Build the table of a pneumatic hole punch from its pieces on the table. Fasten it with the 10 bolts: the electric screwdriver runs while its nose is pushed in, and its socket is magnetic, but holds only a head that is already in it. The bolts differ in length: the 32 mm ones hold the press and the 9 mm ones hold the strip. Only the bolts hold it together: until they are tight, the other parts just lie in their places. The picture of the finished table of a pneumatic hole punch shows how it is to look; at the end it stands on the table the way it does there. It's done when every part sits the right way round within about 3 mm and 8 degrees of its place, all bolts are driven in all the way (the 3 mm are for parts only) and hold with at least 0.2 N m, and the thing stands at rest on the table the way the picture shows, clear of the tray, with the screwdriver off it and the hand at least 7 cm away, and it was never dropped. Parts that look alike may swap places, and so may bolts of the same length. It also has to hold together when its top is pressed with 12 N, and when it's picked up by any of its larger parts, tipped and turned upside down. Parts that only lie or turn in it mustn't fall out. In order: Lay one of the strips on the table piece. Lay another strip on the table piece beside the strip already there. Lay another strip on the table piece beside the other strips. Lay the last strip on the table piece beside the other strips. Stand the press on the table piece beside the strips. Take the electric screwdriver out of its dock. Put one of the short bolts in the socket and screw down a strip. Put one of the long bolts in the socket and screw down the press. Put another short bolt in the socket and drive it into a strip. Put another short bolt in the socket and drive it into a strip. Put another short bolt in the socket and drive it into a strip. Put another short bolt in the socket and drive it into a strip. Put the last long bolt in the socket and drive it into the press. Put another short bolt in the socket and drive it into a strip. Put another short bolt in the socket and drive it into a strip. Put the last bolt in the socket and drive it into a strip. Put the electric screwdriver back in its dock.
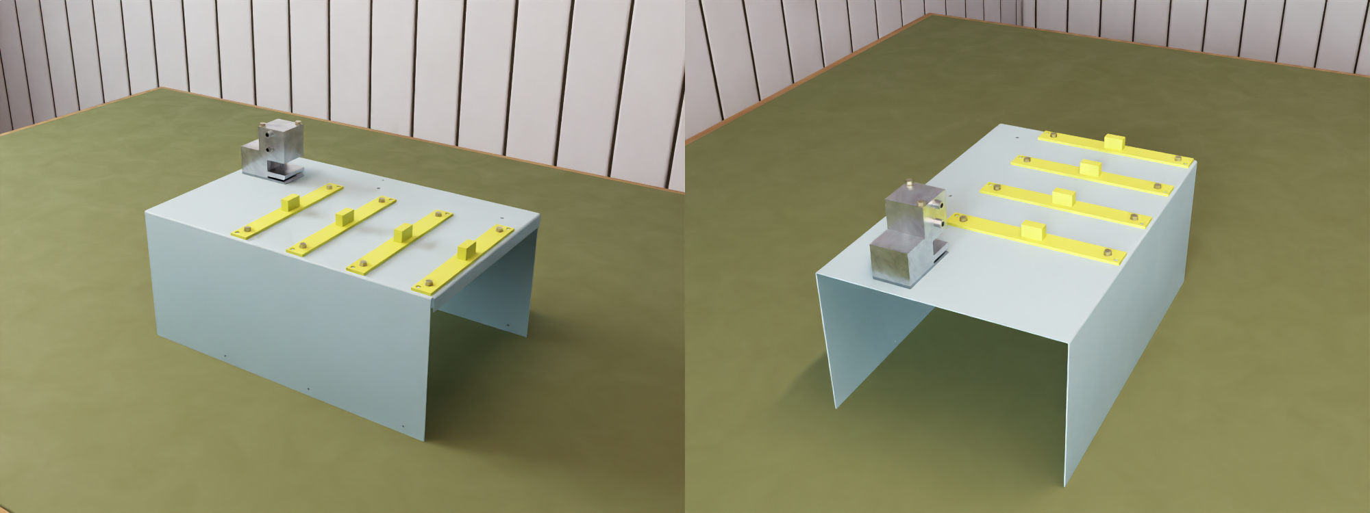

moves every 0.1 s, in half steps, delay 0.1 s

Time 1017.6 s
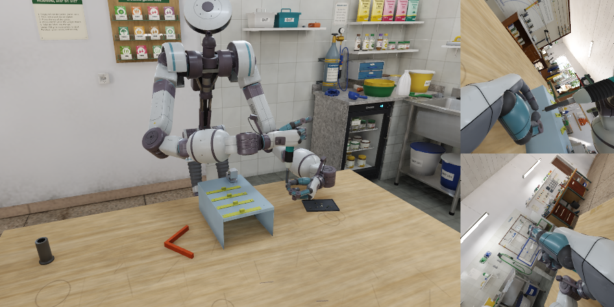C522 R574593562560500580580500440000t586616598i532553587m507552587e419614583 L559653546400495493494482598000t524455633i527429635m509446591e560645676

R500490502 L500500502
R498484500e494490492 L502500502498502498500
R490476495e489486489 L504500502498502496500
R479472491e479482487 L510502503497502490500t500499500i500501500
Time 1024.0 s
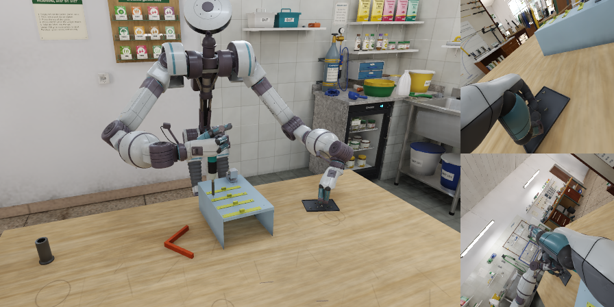C522 R496590532561497579579499439000t586616598i532553587m507552587e371608591 L605680561489599500542505591000t524455633i527429635m509446592e593630690

hold
hold
hold
hold
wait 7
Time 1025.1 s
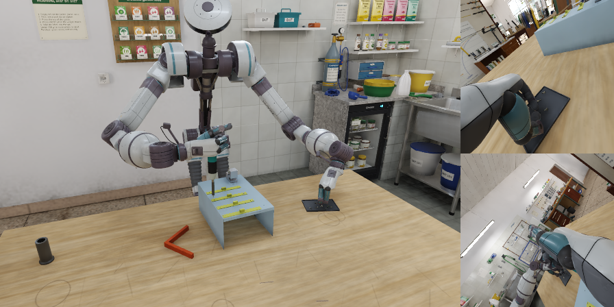C522 R496590532561497579579499439000t586616598i532553587m507552587e371608591 L605680561489599500542505591000t524455633i527429635m509446592e593630690

hold
hold
hold
hold
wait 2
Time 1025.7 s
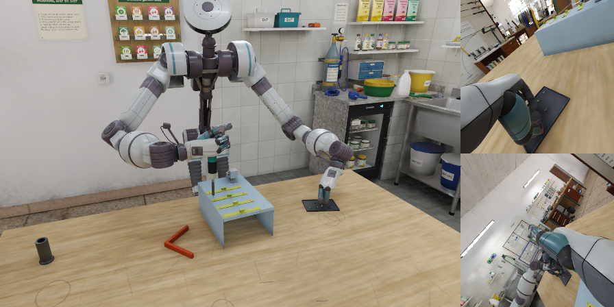C522 R496590532561497579579499439000t586616598i532553587m507552587e371608591 L605680561489599500542505591000t524455633i527429635m509446592e593630690

hold
hold
hold
hold
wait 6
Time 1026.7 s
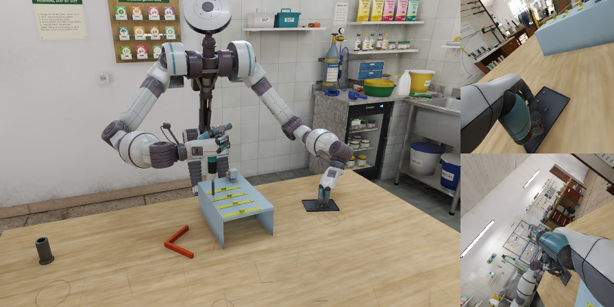C522 R496590532561497579579499439000t586616598i532553587m507552587e371608591 L605680561489599500542505591000t524455633i527429635m509446592e593630690

hold
hold
hold
hold
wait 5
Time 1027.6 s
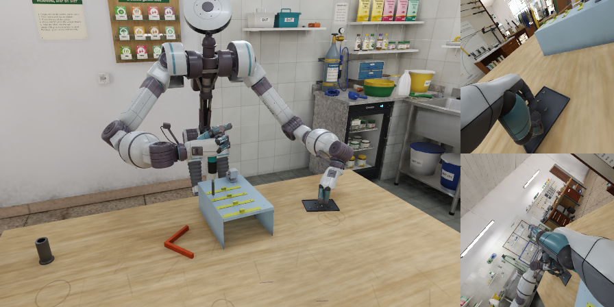C522 R496590532561497579579499439000t586616598i532553587m507552587e371608591 L605680561489599500542505591000t524455633i527429635m509446592e593630690

hold
hold
hold
hold
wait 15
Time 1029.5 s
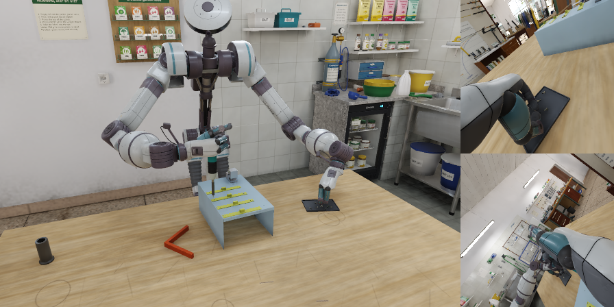C522 R496590532561497579579499439000t586616598i532553587m507552587e371608591 L605680561489599500542505591000t524455633i527429635m509446592e593630690

hold
hold
hold
hold
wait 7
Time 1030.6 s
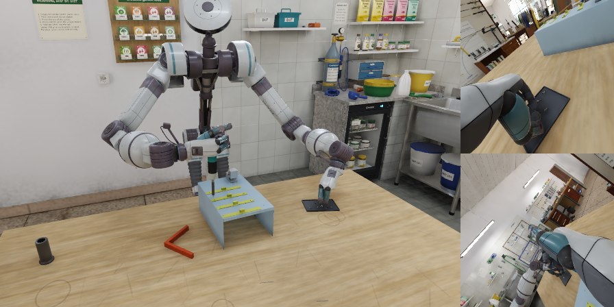C522 R496590532561497579579499439000t586616598i532553587m507552587e371608591 L605680561489599500542505591000t524455633i527429635m509446592e593630690

hold
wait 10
R500500500
R502500502
R504504502
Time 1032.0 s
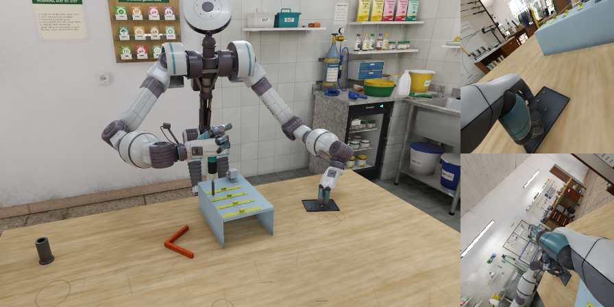C522 R496591532561497579579499439000t586616598i532553587m507552587e371608591 L605680561489599500542505591000t524455633i527429635m509446592e593630690

R506508502
R504512502
R502510502
R500506500
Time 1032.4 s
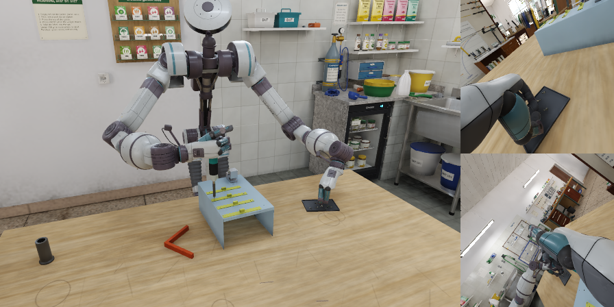C522 R497593532561497580580499439000t586616598i532553587m507552587e371609592 L605680561489599500542505591000t524455633i527429635m509446592e593630690

R502504500
R502504500
R502504500e498494498
R500504500
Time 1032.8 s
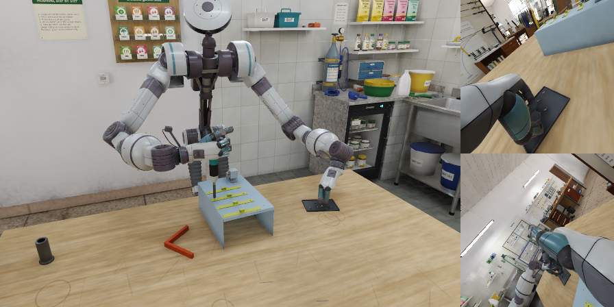C522 R498593532561497579579499439000t586616598i532553587m507552587e372609592 L605680561489599500542505591000t524455633i527429635m509446592e593630690

hold
R498504498
hold
hold
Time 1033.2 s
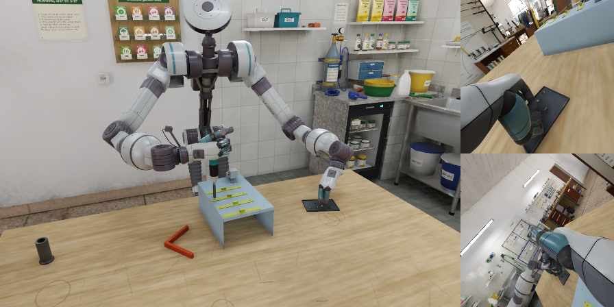C522 R498594532561498579579499439000t586616598i532553587m507552587e372609591 L605680561489599500542505591000t524455633i527429635m509446592e592630690

hold
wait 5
R500498500
R500496500
R500494498
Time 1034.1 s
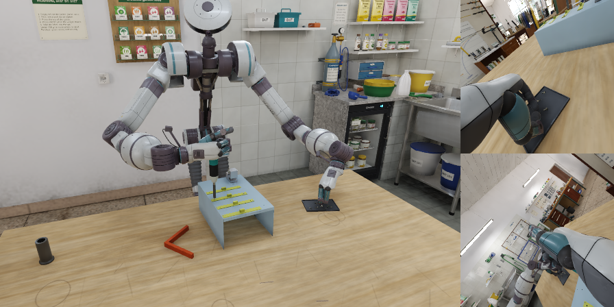C522 R498594532561498579579499439000t586616598i532553587m507552587e371609591 L605680561489599500542505591000t524455633i527429635m509446592e592630690

R498490498
hold
R500494502
hold
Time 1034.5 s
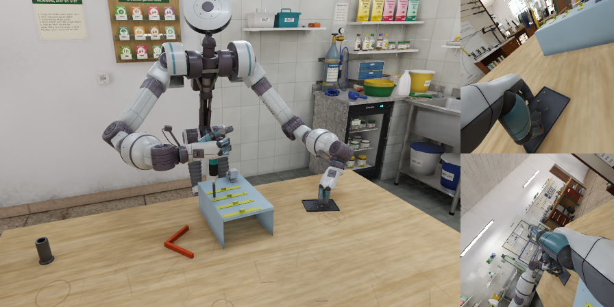C522 R497593532561497579579499439000t586616598i532553587m507552586e371608591 L605680561489599500542505591000t524455633i527429635m509446592e593630690

hold
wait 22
R500500502
R500502502
R500504502
